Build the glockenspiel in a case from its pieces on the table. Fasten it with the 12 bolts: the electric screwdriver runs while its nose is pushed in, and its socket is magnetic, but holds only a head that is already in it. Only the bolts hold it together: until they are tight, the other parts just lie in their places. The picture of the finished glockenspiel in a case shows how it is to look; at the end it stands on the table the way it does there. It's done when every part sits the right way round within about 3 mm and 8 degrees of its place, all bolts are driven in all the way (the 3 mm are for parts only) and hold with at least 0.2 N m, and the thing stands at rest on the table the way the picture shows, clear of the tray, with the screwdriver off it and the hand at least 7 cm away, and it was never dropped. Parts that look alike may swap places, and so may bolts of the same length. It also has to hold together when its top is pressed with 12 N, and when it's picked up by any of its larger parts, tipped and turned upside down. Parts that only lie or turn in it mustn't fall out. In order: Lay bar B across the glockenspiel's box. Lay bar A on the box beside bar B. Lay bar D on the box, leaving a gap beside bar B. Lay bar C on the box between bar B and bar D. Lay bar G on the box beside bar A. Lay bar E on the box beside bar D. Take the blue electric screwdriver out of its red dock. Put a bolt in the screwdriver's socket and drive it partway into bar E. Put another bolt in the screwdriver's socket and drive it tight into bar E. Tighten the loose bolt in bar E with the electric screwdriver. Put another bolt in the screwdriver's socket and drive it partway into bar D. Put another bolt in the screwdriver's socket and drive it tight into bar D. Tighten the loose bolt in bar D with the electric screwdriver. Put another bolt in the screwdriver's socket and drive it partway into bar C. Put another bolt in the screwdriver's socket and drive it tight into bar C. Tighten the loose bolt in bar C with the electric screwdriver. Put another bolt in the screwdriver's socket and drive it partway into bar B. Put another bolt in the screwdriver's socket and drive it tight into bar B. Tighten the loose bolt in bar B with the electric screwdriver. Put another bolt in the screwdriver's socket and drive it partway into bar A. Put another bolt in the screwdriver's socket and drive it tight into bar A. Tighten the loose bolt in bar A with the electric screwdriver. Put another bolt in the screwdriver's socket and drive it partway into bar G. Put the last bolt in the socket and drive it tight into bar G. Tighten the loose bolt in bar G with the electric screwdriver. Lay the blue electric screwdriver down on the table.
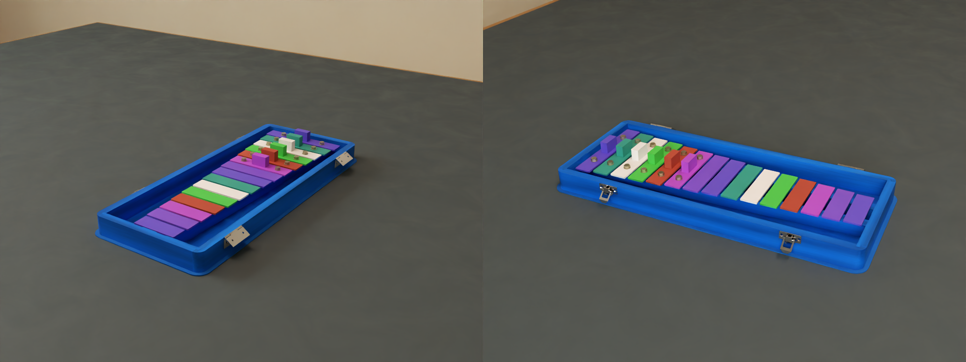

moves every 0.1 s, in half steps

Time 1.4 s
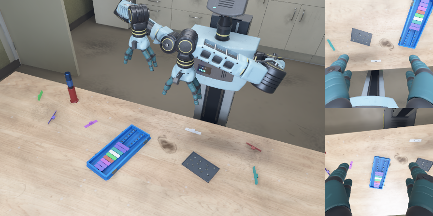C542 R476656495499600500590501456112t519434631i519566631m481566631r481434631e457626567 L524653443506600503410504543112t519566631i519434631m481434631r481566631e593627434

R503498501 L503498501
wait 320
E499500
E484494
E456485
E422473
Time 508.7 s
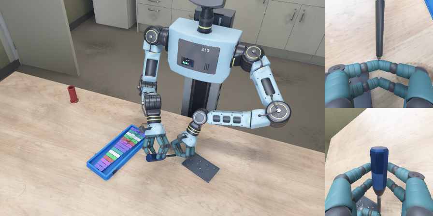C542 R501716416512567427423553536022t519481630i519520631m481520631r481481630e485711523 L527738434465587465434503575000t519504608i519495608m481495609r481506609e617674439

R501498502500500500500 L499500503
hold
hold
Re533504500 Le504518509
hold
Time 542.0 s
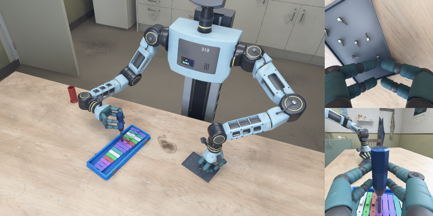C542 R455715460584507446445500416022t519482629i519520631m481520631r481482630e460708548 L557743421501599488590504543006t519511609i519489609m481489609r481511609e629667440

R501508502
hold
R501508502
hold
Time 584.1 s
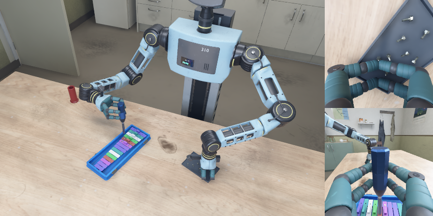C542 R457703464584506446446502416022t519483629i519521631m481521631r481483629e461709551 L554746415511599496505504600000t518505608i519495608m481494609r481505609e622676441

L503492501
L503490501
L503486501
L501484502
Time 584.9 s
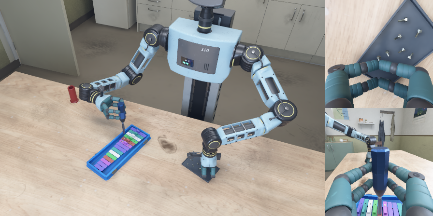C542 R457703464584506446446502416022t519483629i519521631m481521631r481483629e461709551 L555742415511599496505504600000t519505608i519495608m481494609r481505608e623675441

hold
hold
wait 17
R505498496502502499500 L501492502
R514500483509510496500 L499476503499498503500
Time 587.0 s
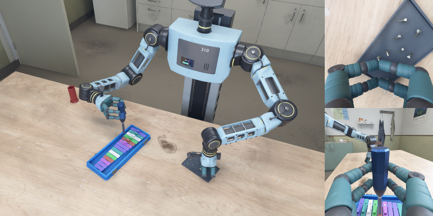C542 R457703464584506446445503416022t519483629i519521631m481521631r481483629e461709551 L554742415511599496505504600000t519505608i519495608m481494609r481505608e623675441

R530502464519518493500 L488464512498488510500
R545504444530528488500 L461470529497468528500
R557506428537536485500 L434484548496448544500
R564506418543542483500 L415498559490434555500
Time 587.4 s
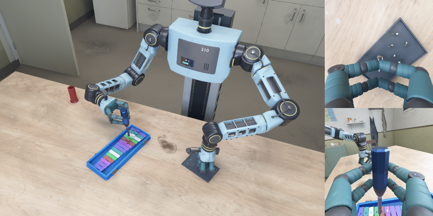C542 R463704455576510436436518426022t519483629i519521631m481521631r481483629e465711552 L550737419500600495490505599000t519505608i519495608m481494609r481505608e626675442

R566506414544546482500 L407504565486428559500
R566506414544546482500 L403506567479428560500
R566506414544546482500 L409506566475432556500
R568504414544546482500 L423504557477444546500
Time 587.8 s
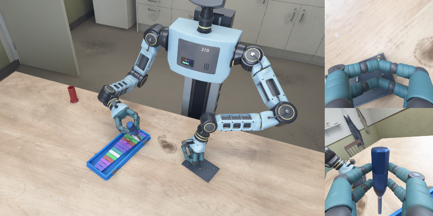C542 R474706441561523424423541451022t519483629i519521631m481521631r481483629e470713550 L536739430474594479450506586000t518505608i519495608m481494609r481505608e626682446

R568504414544548482500 L444500541481460535500
R567502412544548482500 L467498524488476521500
R567502412544548482500
R566502410544548482500
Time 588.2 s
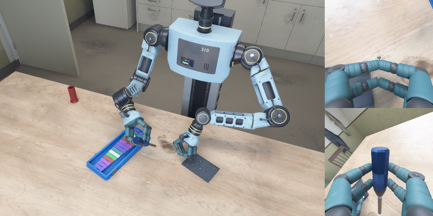C542 R485707426543539418420558485022t519483629i519521631m481521631r481483629e475714539 L530739435466588466434504575000t518505608i519495608m481494609r481505608e624689449

R567508421541544483500
R564522444534536487500
R559534471524526491500
R547540496
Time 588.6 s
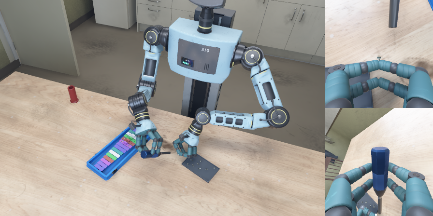C542 R496711415530553420425565515022t519483629i519521631m481521631r481483629e485712526 L530739435466587465434504575000t518505608i519495608m481494609r481505608e624689449

R533536509505508497500
R518522511
hold
R503502505
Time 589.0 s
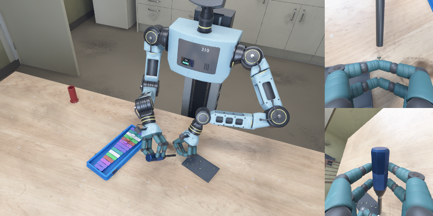C542 R500715416527554421426565519022t519483629i519521631m481521631r481483629e488714528 L530739436466587465434504575000t518505608i519495608m481494609r481505608e624689449

hold
hold
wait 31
L495498498497500499500
L489498494495500498500
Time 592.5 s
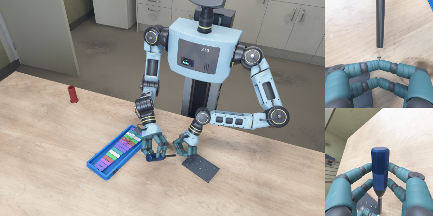C542 R500716416527554421426565519022t519483629i519521631m481521631r481483629e488714528 L529739435466587465434504575000t518505608i519495608m481494609r481505608e623689449

L486496493494500496500
L486494493
L491494495
hold
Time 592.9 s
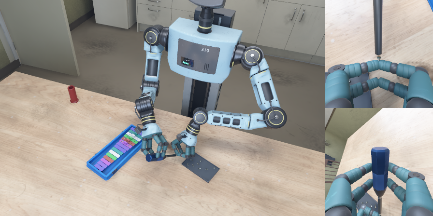C542 R500716416527554421426565519022t519483629i519521631m481521631r481483629e488714528 L527738434467587463434507575000t518505608i519495608m481494609r481505608e620690449

hold
L501498502498498501500
hold
hold
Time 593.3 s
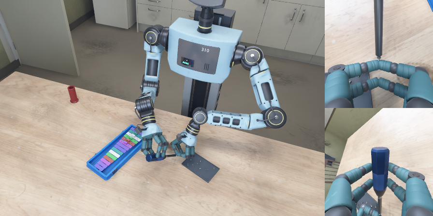C542 R500716416527554421426565519022t519483629i519521631m481521631r481483629e488714528 L527738434467587462433507574000t518505608i519495608m481494609r481505608e620690449

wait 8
L499498503
L498498501
hold
L498496501
L498496501
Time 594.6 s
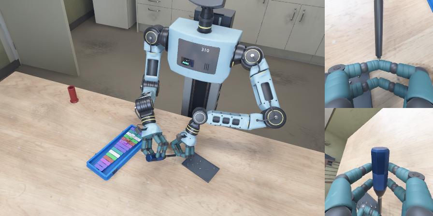C542 R500716416527554421426565519022t519483629i519521631m481521631r481483629e488714528 L527738434467587462433507574000t518505608i519495608m481494609r481505608e620690449

L498496501
L498498501
L498498501
L498498501
hold
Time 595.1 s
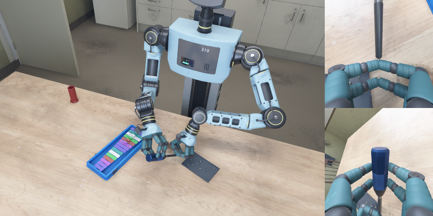C542 R500716416527554421426565519022t519483629i519521631m481521631r481483629e488714528 L526738433467587462433507574000t518505608i519495608m481494609r481505608e620690448

L498498501
hold
hold
hold
L501498502
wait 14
L499498503
L498498501
hold
Lt500497498i500505497m500506496r500494496
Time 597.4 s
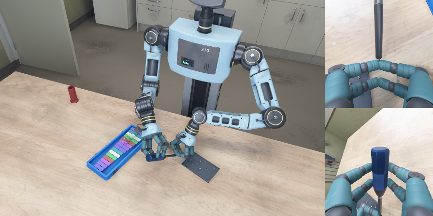C542 R500716416527554421426565519022t519483629i519521631m481521631r481483629e488714528 L526738433467587462433507574000t519505608i519495608m481494609r481505608e619690448

Lt500499499i500501499m500502499r500498499
Lt500501500i500499500m500499500r500501500
Lt500504500i500496500m500497500r500504500
Lt500506500i500494500m500495499r500506499
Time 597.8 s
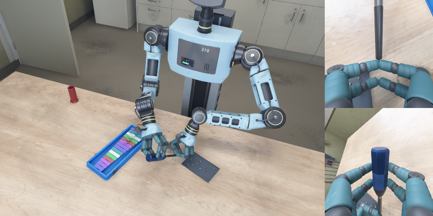C542 R500716416527554421426565519022t519483629i519521631m481521631r481483629e488714528 L526737433467587462433507574000t519507608i519493608m481492609r481508609e619690448

Lt500506501i500494501r500505500
Li500495501r500504500
Lt500502501
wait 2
Lm500499501
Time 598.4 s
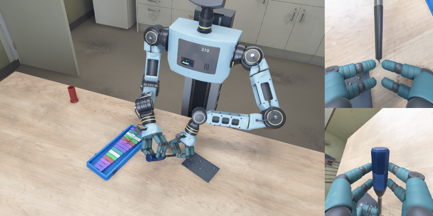C542 R500716416527554421426565519022t519483629i519521631m481521631r481483629e488714528 L526737433467587462433507574008t519512609i519488609m481488608r481512609e619690448

hold
hold
hold
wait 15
R497492499 L504500505
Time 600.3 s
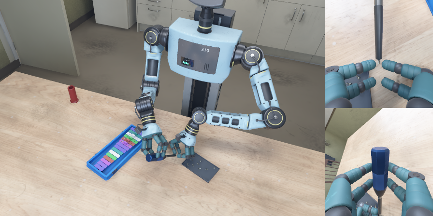C542 R500716416527554421426565519022t519483629i519521631m481521631r481483629e488714528 L526738433467587462433507574009t519512609i519488609m481488609r481512609e619690448

R488480492 L516506510503502497500
R478468495496496502500 L534508511508502490500t500499499i500501499m500502499r500499499
R462464513485484507500 L558504497520504477500t500498499i500504498m500504498r500496498
R452466540472472511500 L579498479532506465500t500496497i500506496m500507495r500494496
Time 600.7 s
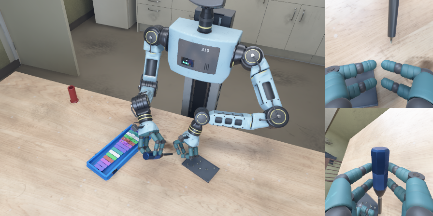C542 R496711416530551420424564513022t519483629i519521631m481521631r481483629e486713527 L532739433473591468435507576005t518511608i519489608m481490608r481511608e622688448

R447474562463462515500 L591494467541508455500t500500501i500500501m500500501r500500501
R447478575457458516500 L597492462545508449500m500498502
R447482582453456517500 L599492461546508448500
R447484582451454518500 L587498464542508452500i500499501r500501501
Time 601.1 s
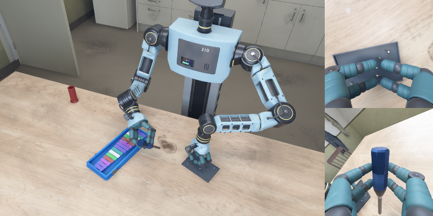C542 R487708428545535418420556479022t519483629i519521631m481521631r481483629e475714540 L548738426499600492440506580006t519511609i519489609m481490609r481511609e625681444

R447484582451454518500 L563510475532506465500
R446482580451454518500i500461477 L536518488519504478500
R445482581451454518500 L518516496
R447482581451454518500
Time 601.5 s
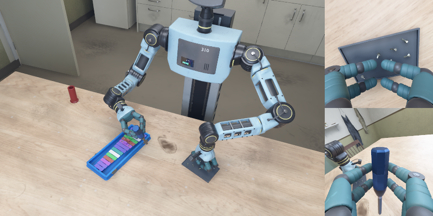C542 R478706441563520425424537446022t519483629i519521631m481521631r481483629e467712551 L554740424511599503443504582006t519511609i519489609m481489609r481511609e623679443

R447482582451454518500
R448484579451454518500
R450490574453456517500
R457502564460462514500
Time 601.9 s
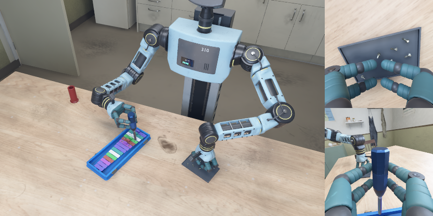C542 R469705453579509439439512422022t519483629i519521631m481521631r481483629e463710553 L554741424512599503443504582006t519511609i519489609m481489609r481511609e622680443

R472520544474474510500
R487530524
R498524510495494503500
R502512504
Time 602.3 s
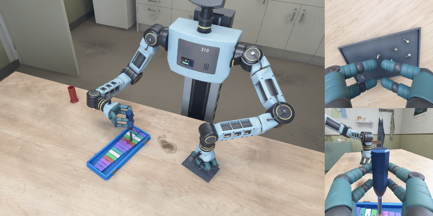C542 R466709457583506445445503417022t519483629i519521631m481521631r481483629e462709552 L554741424512599503443504582006t519511609i519489609m481489609r481511609e622680443

hold
hold
hold
hold
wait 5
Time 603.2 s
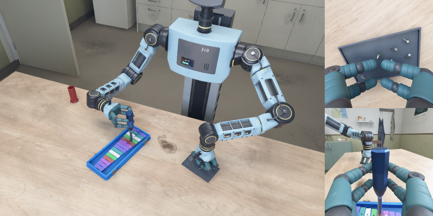C542 R466709457584506445445503416022t519483629i519521631m481521631r481483629e462709552 L554741424512599503443504582006t519511609i519489609m481489609r481511609e622680443

hold
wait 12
R501500502i500461476
R501506502 L502508499
R503512501 L502514499502500499500
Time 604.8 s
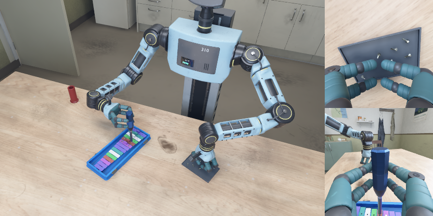C542 R466709457584506445445503416021t519483629i519520631m481521631r481483629e462709552 L554741423512599503443504582006t519511609i519489609m481489609r481511609e622680443

hold
L503506501
hold
hold
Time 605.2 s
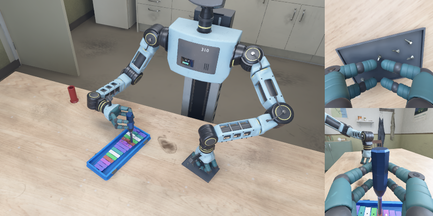C542 R467711457584506445445503416021t519483629i519520631m481521631r481483629e462709552 L554743423512599504443504582006t519511609i519489609m481489609r481511609e622680443

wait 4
R501498502
hold
hold
R501500502
R501502502
hold
R503502501
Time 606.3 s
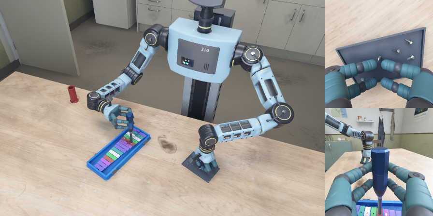C542 R466711457584506445445503416021t519483629i519520631m481521631r481483629e462709552 L554743423512599504443504582006t519511609i519489609m481489609r481511609e622680443

hold
hold
R501500502
hold
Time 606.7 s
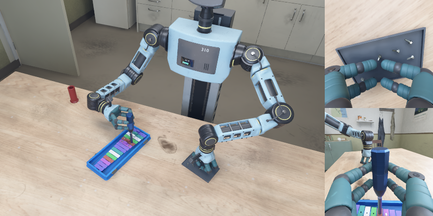C542 R467712456584506445445503416021t519483629i519520631m481521631r481483629e462709552 L554743423512599504443504582006t519511609i519489609m481489609r481511609e622680443

hold
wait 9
R501500502
R501502502
R503502501
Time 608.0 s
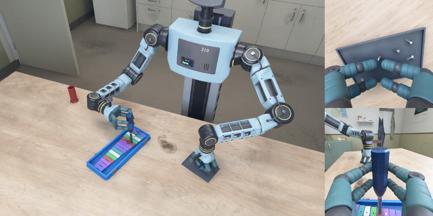C542 R466712456584506445445503416021t519483629i519520631m481521631r481483629e462709552 L554743423512599504443504582006t519511609i519489609m481489609r481511609e622680443

R503504501
hold
R501504502
R501504502
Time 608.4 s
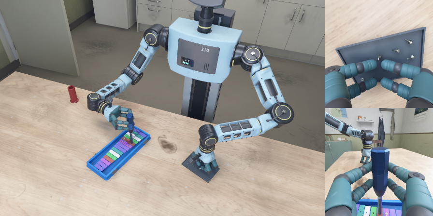C542 R467713456584506445445503416021t519483629i519520631m481521631r481483629e462709552 L554743423512599504443504582006t519511609i519489609m481489609r481511609e622680443

R501506502
R501506502
R501508502
hold
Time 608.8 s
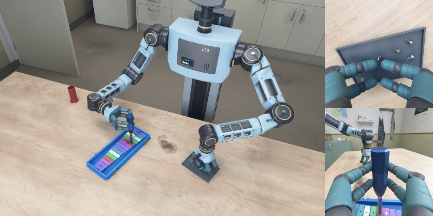C542 R467713457584506445445503416021t519483629i519520631m481521631r481483629e462709552 L554743423512599504443504582006t519511609i519489609m481489609r481511609e622680443

hold
R500506500
hold
R501506502
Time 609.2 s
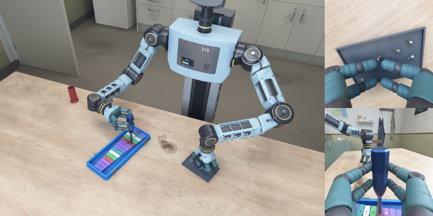C542 R467714456584506445445503416021t519483629i519520631m481521631r481482629e462709551 L554743423512599504443504582006t519511609i519489609m481489609r481511609e622680443

R501506502
hold
R501506502
hold
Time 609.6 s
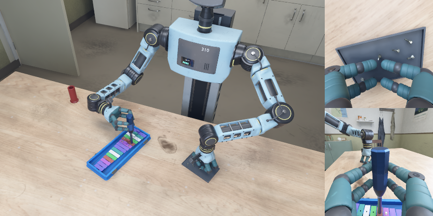C542 R467714456584506446445503416021t519483629i519520631m481521631r481483629e462710552 L554743423512599504443504582006t519511609i519489609m481489609r481511609e622680443

R501506502
hold
R501506502
hold
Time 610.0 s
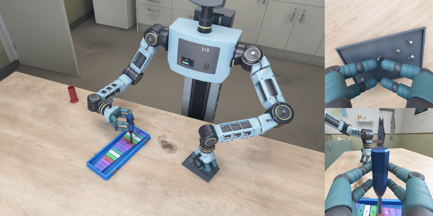C542 R467714457584506446445503416021t519483629i519520631m481521631r481483629e463710552 L554743423512599504443504582006t519511609i519489609m481489609r481511609e622680443

R501506502
hold
R500508500
hold
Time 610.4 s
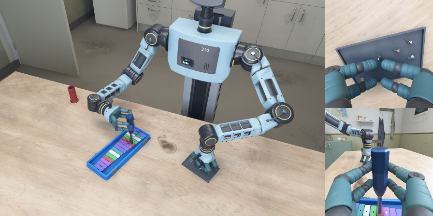C542 R467714457584506445445503416021t519483629i519520631m481521631r481483629e463710552 L554743423512599504443504582006t519511609i519489609m481489609r481511609e622680443

hold
hold
R501508502
hold
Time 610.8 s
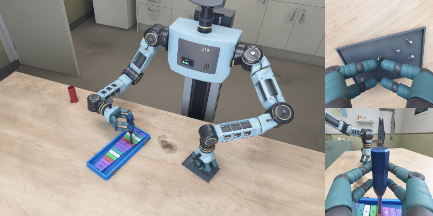C542 R467714456584506446445503416021t519483629i519520631m481521631r481482629e463710551 L554743423512599504443504582006t519511609i519489609m481489609r481511609e622680443

hold
hold
hold
R501508502
